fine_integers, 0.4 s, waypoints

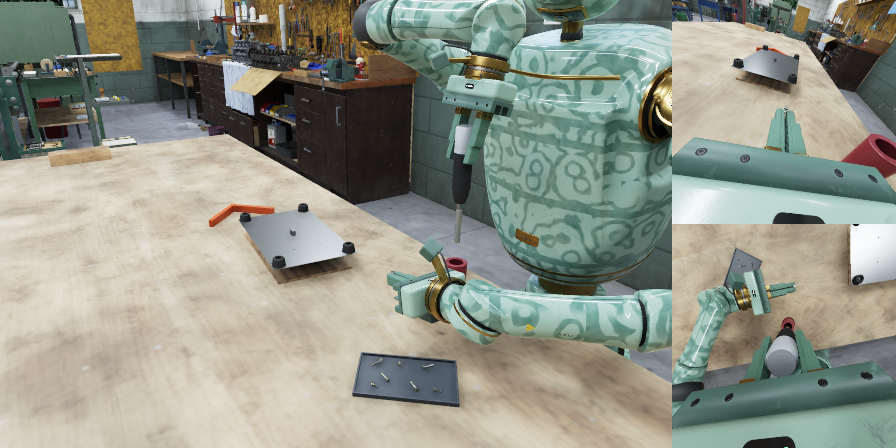R 395 45 1047, 26 0 -97, 0 -100 0, 31. L 499 14 830, 0 -98 -20, -100 -1 1, 2. Base. Camera 958 655 1251, -44 -82 -37, -88 48 -2
39469,4480,104687,31126,22,4137,3117,49852,1365,83023,13649,-13520,11047,187,0,0,0

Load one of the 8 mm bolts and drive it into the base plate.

47833,1322,104463,31129,17,4138,46,49824,1367,83024,13643,-13520,11052,329,0,14,1
